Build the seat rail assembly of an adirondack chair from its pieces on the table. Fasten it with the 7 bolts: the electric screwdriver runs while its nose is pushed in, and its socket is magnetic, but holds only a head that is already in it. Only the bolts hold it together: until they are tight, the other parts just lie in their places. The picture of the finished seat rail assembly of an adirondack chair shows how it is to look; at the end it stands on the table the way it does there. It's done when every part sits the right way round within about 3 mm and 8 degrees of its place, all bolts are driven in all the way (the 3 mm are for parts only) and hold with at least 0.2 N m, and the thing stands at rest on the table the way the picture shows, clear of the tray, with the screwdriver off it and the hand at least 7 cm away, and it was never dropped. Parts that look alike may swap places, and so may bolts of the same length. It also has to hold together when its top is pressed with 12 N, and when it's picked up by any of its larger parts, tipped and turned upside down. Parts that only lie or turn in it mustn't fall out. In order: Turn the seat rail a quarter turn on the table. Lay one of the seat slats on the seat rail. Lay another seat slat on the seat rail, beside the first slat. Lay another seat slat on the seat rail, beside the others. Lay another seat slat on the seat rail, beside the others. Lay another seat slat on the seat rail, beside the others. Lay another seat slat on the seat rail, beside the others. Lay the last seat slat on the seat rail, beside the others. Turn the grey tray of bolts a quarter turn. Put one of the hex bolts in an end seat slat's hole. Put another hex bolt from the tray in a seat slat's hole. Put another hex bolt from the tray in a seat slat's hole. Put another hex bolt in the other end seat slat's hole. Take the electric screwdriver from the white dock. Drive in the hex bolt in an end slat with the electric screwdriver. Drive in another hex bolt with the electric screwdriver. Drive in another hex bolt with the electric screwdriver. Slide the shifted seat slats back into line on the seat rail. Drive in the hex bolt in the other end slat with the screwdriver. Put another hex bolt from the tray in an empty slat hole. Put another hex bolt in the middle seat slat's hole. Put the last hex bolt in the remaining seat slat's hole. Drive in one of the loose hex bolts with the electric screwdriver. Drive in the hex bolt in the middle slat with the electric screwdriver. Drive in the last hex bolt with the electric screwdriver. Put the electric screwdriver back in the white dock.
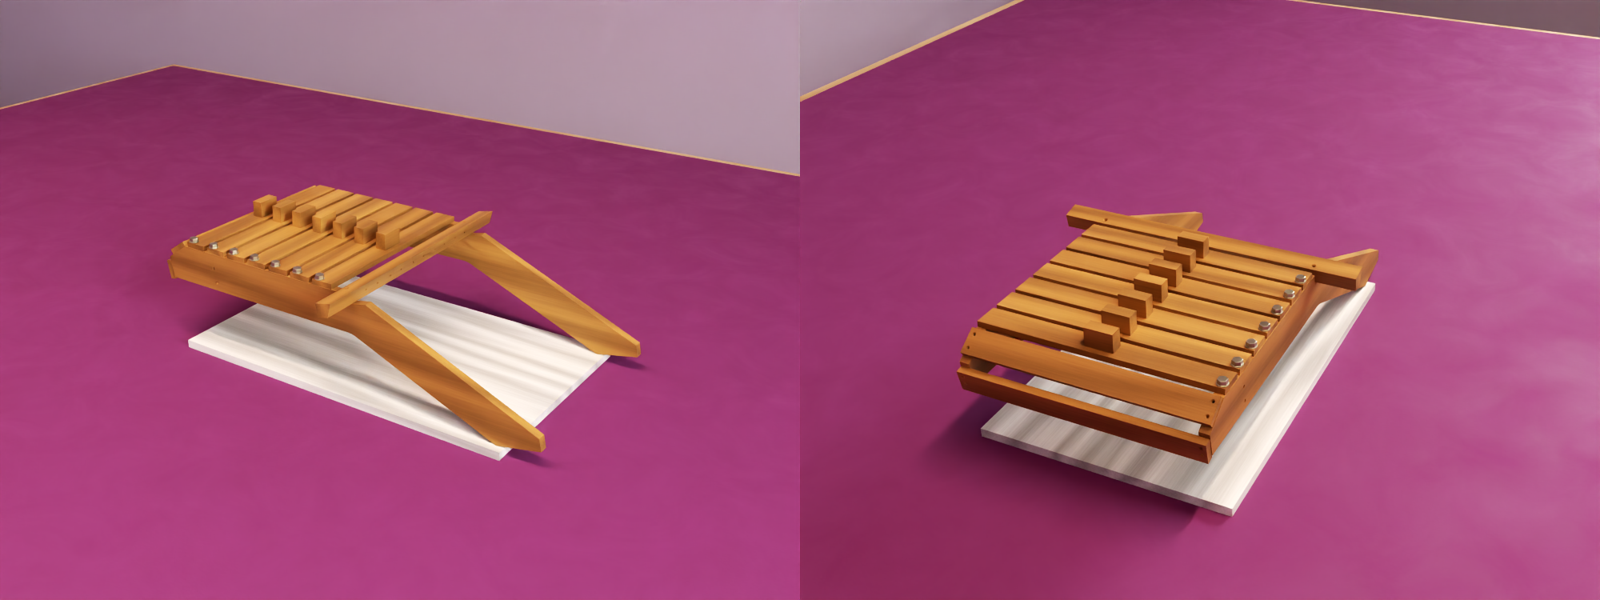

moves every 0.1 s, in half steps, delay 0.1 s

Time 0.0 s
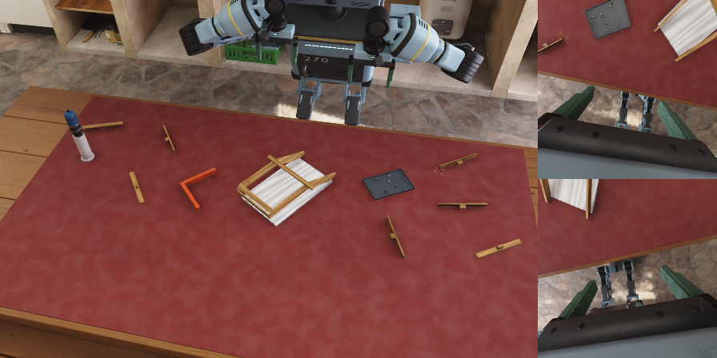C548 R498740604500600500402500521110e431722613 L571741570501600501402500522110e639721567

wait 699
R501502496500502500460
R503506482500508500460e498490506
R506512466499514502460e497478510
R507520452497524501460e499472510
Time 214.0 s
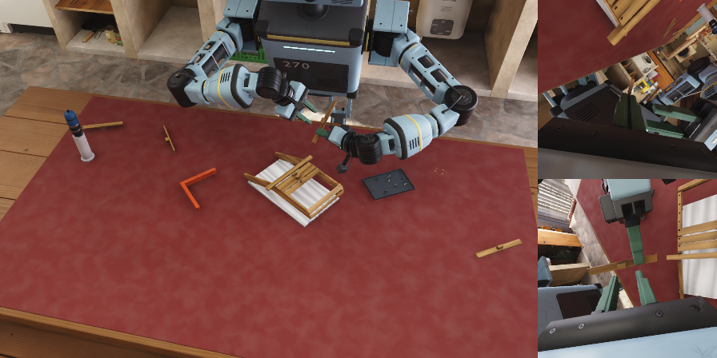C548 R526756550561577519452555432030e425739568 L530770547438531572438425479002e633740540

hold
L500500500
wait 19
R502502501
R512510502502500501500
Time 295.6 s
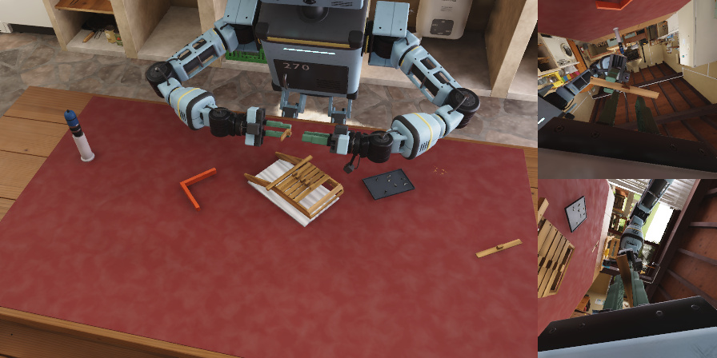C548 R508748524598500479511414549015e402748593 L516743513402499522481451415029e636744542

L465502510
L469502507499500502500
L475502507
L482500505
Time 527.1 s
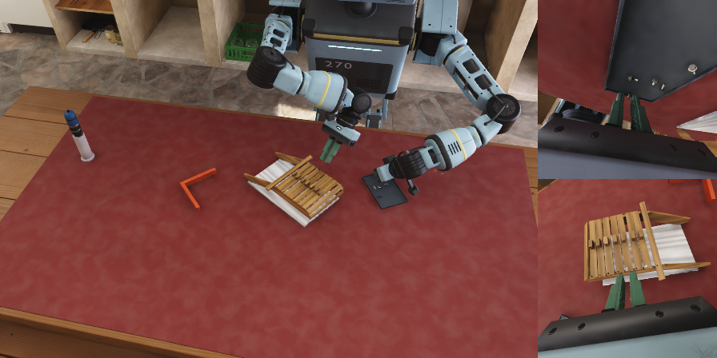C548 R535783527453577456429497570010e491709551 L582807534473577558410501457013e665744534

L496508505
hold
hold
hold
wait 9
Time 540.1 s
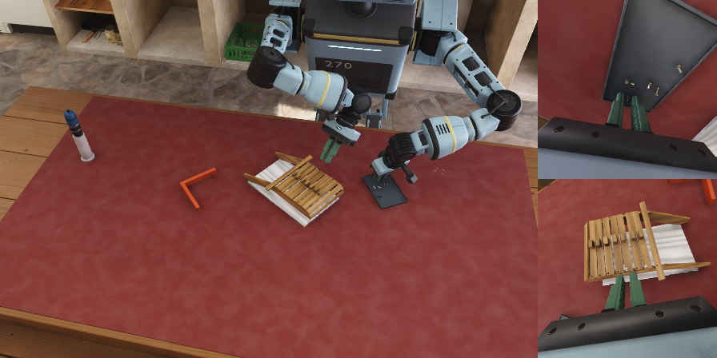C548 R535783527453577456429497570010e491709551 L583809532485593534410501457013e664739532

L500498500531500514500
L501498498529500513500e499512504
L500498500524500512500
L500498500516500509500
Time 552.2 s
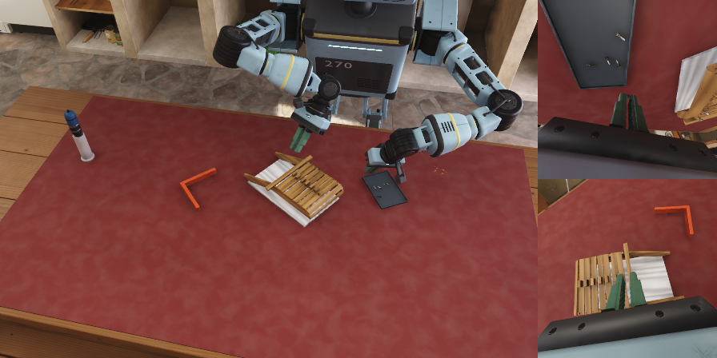C548 R508769525454577455428497570010e463698564 L571796528467589531406471485006e663738532

R399502494 L460478488450530514500
R401502496e429500568 L459476485448530511500
R403504497 L459476485447532509500
R404508498 L462476486448532505500
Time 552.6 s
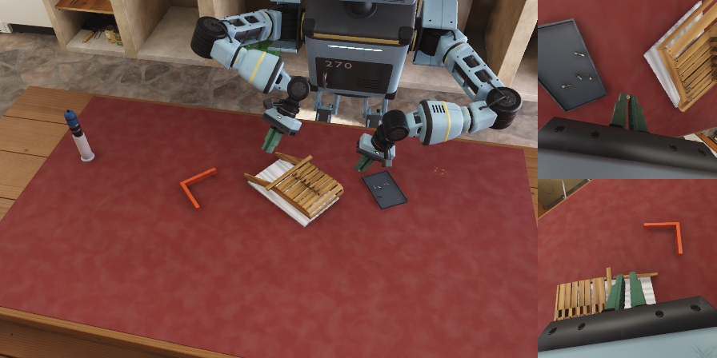C548 R486769524454577456428497570010e446698578 L563792525462592504410461520006e660734530

R415514497 L461474484447530502500e471480487
R432520498 L457474484448528500500
R448520499 L452474485449526497500
R463516499 L450476485451524495500
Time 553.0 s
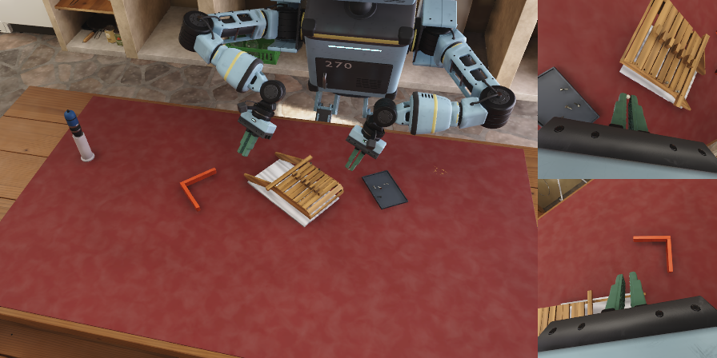C548 R468772524454577456429497570010e435702590 L554787522457588478419474553006e654731527

R477508499 L450478487458522495500
L452484487466516496500
R500500500 L462500486478510497500
L476518488
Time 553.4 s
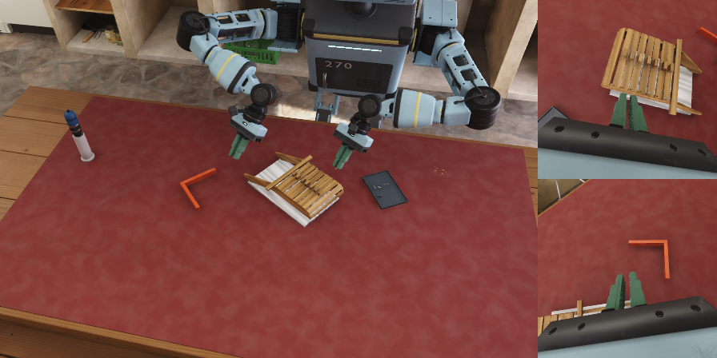C548 R462774524454577456428497570010e433704594 L543782518455579458429497570006e642729524

L490520493
R500500500
hold
hold
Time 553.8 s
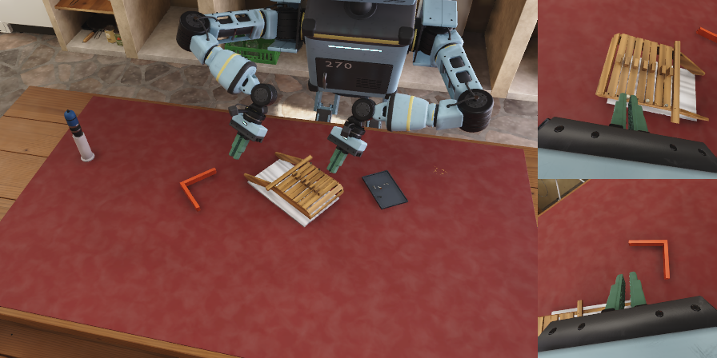C548 R463774524453577456429497570010e433704594 L540785517454577456431500572006e639731524

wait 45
L500502500
L497508497499502497500
L495514496497506497500
L494514498
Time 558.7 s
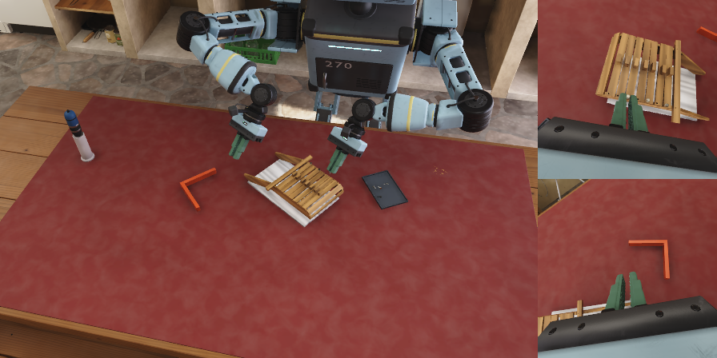C548 R463774524453577456429497570010e433704594 L540786516455578456431500572006e639731524

L497512501498504499500
L498508499
L501504498500500500500
hold
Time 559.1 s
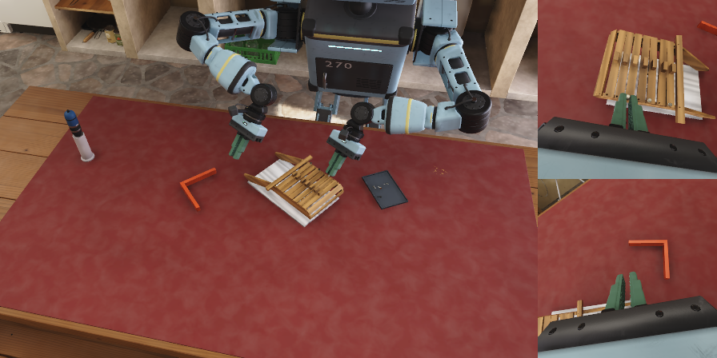C548 R463774524453577456429497570010e433704594 L539788516454577456433502574006e638732524

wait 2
L498500499
hold
L503500499
hold
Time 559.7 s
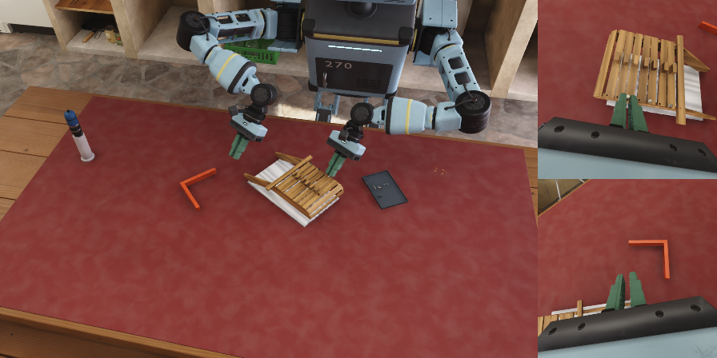C548 R463774524453577456429497570010e433704594 L539788516454577457433502574006e638732524

L504500501
L501502503
L499502502
L497500501
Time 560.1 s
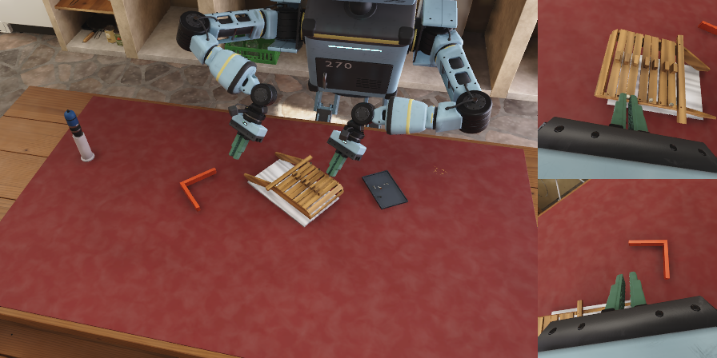C548 R463774524453577456429497570010e433704594 L539789516454577456433502574006e639732524

L496500499
L497500495
hold
L503500499
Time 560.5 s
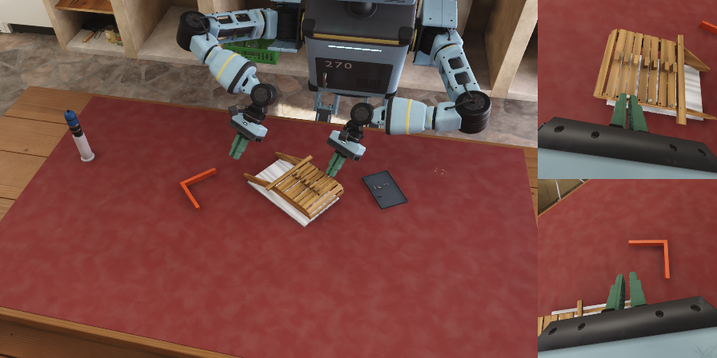C548 R463774524453577456429497570010e433704594 L539789516454577457433502574006e638732524

L504500501
L503502503
L499502504
hold
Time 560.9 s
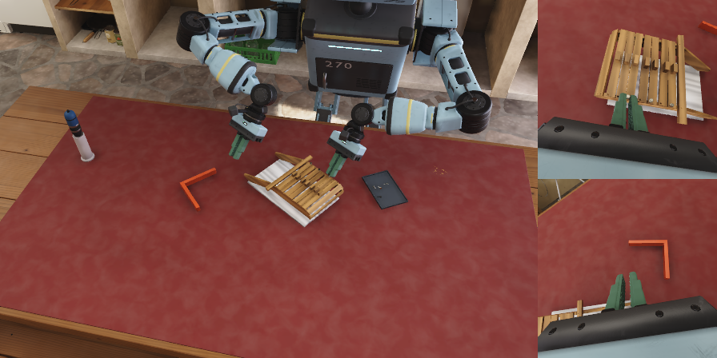C548 R463774524453577456429497570010e433704594 L539789516454577456433502574006e639733524

L501500498
L501500498
hold
hold
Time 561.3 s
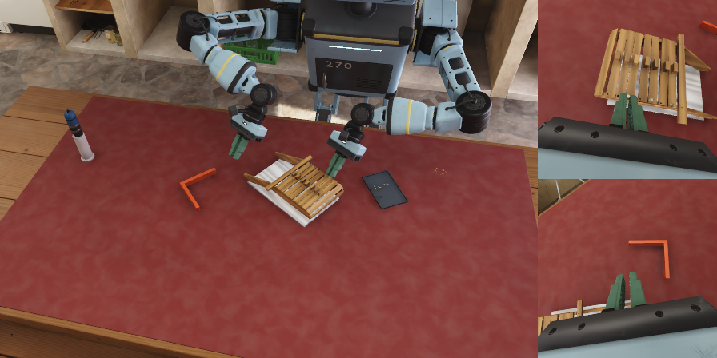C548 R463774524453577456429497570010e433704594 L539789516454577457433502574006e638733524

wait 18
L499502502
L497502501
L497502501
L498504499
L500504500
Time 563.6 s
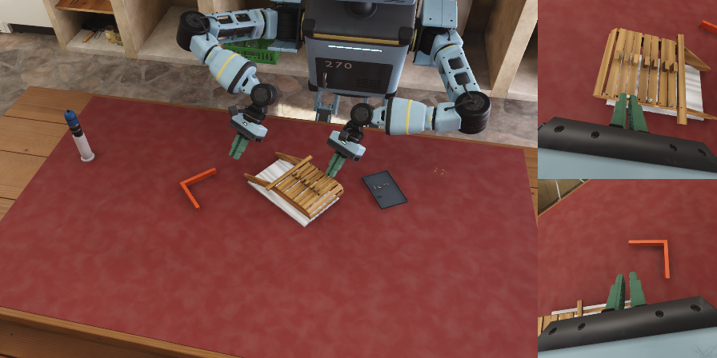C548 R463774524453577456429497570010e433704594 L539789516454577456433502574006e638733524

L500504500
L501502503
L501504503
L500504500
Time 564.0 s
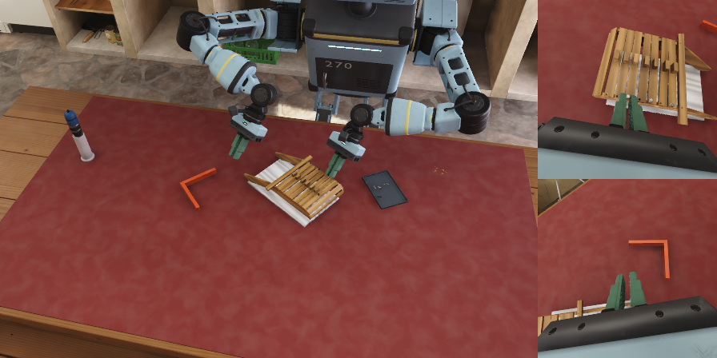C548 R463774524453577456429497570010e433704594 L539790516454577456433502574006e638733524

L498504499
hold
L501504498
hold
L502504501
hold
L499502502
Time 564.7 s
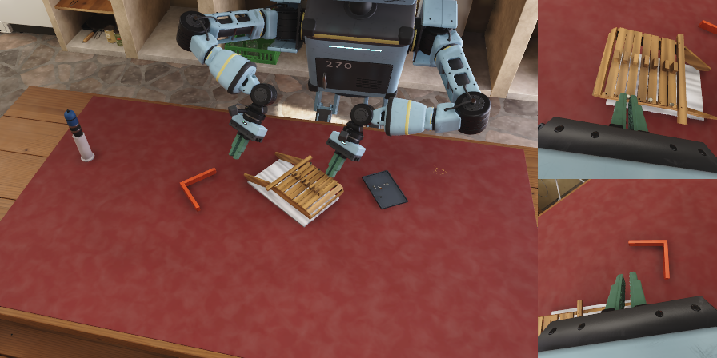C548 R463774524453577456429497570010e433704594 L539790516454577456433502574006e638733524

L497502501
L496502499
L499502497
L499502496
L501504496
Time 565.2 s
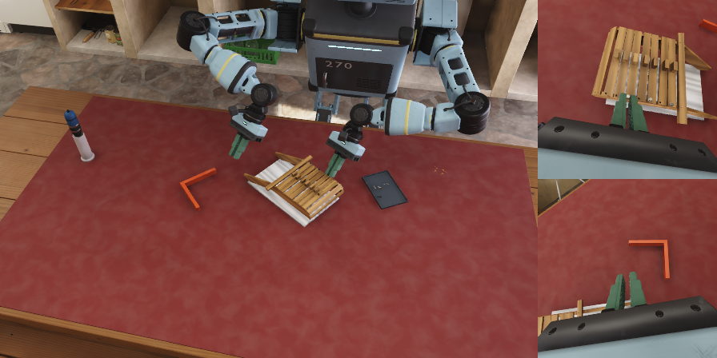C548 R463774524453577456429497570010e433704594 L539790517454577456433502574006e638733524

L503504499
L500504500
hold
hold
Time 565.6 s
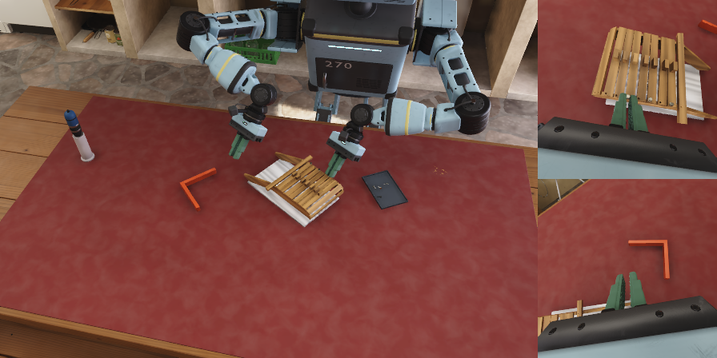C548 R462774524453577456429497570010e433704594 L539790517454577456433502574006e638734524

L499504497
hold
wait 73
R502500501 L500504500501500498514
R513492500499502497500 L500502500501500498504
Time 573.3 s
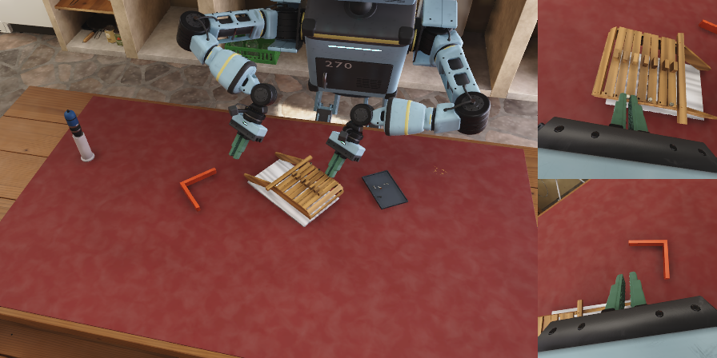C548 R463774524453577456429497570010e433704594 L539790516454577456433502574006e638734524

R530482499496506492500 L500498500
R550468501493510487500e516480482
R564458503489514482500 Le500494500
R572456504486518479500 L507490504
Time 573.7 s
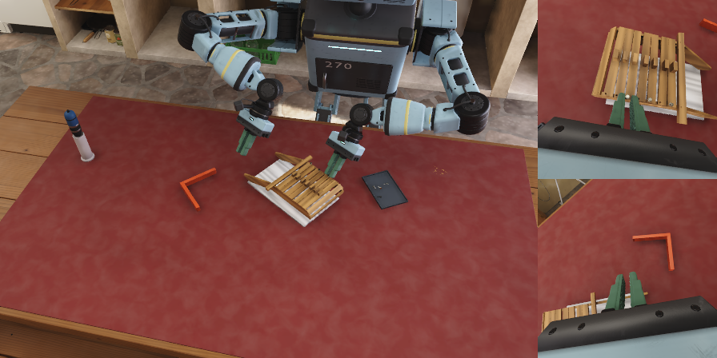C548 R470769524456578455433505574010e435702592 L539790517455578457433502574010e637733524

R579458503487522475500 L514476509
R581470502487524473500 L538474512503500497500
R584474499484524470500 L563470513506500494500
R584480501484526470500 L586476512509500490500
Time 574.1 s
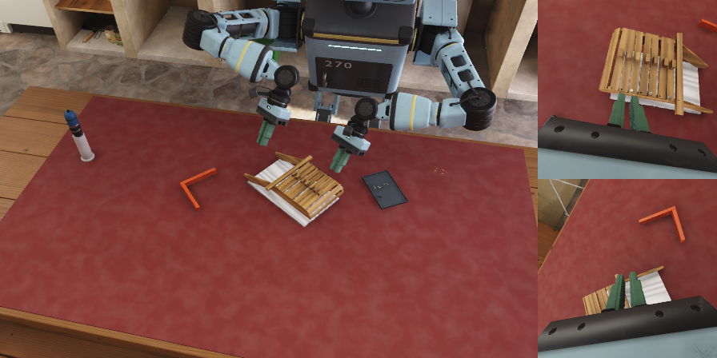C548 R487761524464580453449525582010e440698585 L545785518456579458433502574010e641730524

R581486502487526469500 L598480509513500485500
R579490501487528467500e534496464 L601486506518500483500
R577492501485528466500 L601492504519500481500
R576496498487528467500 L603494505519500481500
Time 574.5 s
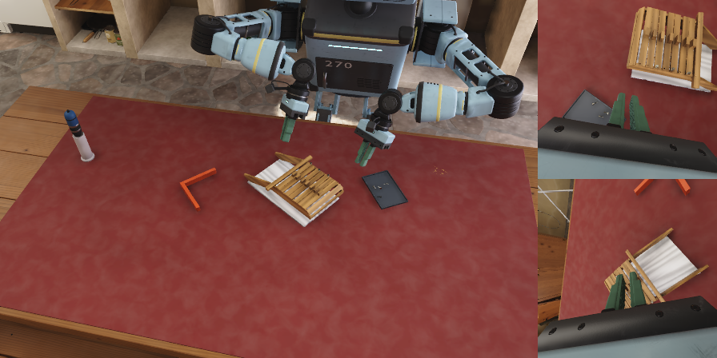C548 R505758525473583450474544586010e447697577 L565781520464587466433501574010e658722528

R576502496490528465500 L605496505521500479500e572470539
R578502497490530465500 L605496505522500477500
R579502501490530464500 L603496505522500477500
R580502506490530464500e542512467 L601494506521500479500
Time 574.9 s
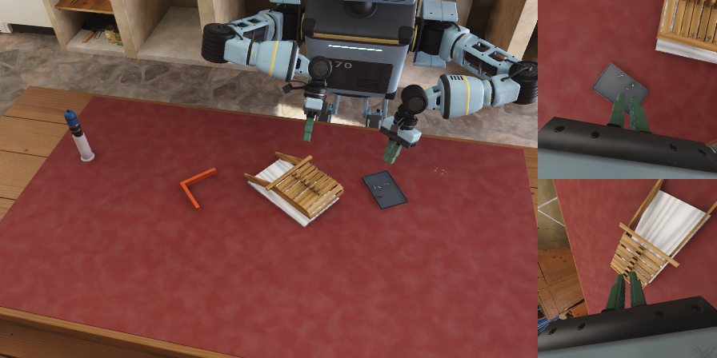C548 R522758524484584448506553584010e455699569 L588780522478595480434500575010e674717536

R577506507490530464500 L596494507519500479500
R578510505492530464500 L598492507517500478500
R575516502495530463500 L599492505517500480500e547490546
R573522500497530463500 L589492503515500486500
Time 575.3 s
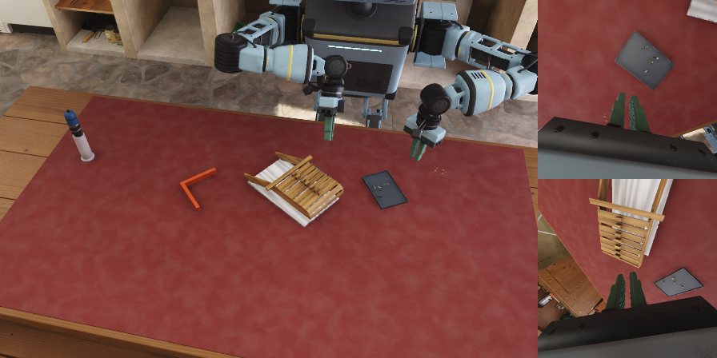C548 R539759525494584445539552576010e465703562 L609778523492599493434500575010e686715546

R573526500497528463500 L576494498512500489500
R568536502497528463500 L559498499507500492500
R564538503497528463500 L542494498504500495500
R560548504499526464500 L523496499
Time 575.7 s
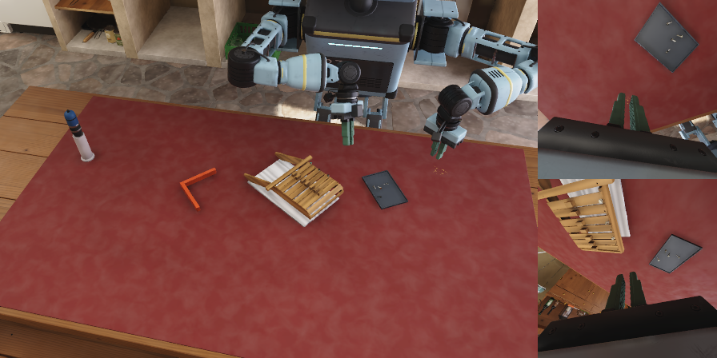C548 R554766526505582443567539563010e474712556 L623776523498600500434499575010e694715554

R556556503500526466500
R552566501502526467500e530568490 L500500500
R547572502501524469500
R546574502501520471500
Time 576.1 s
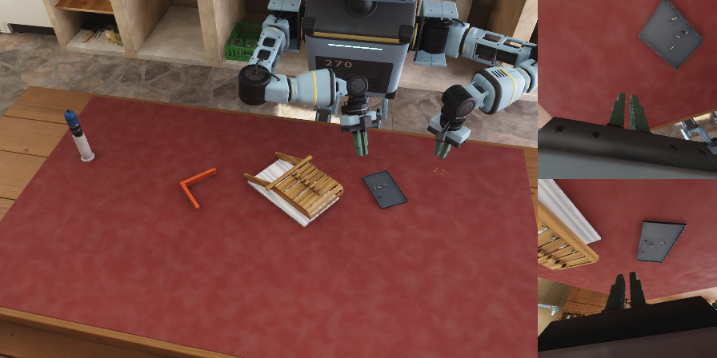C548 R566779526514580442586519548010e481726553 L625776523499600501434498575010e695715556

R544574499502518473500
R536572499503516478500
R527562500501512484500e516552509
R514550502500506492500 Le499492497
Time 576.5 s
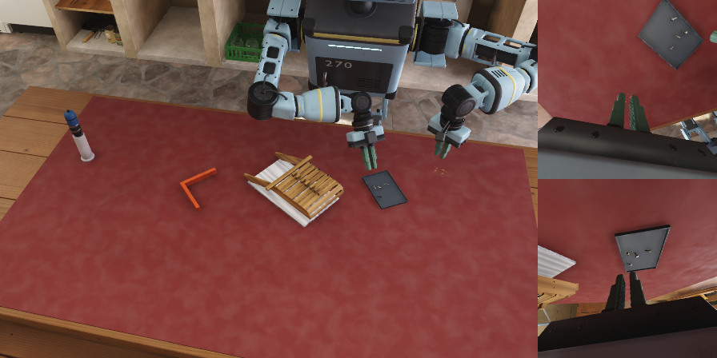C548 R575794526521578441593503536010e487742554 L625776523499600501434499575010e695716556

R506540500
R500522500
R500508500
hold
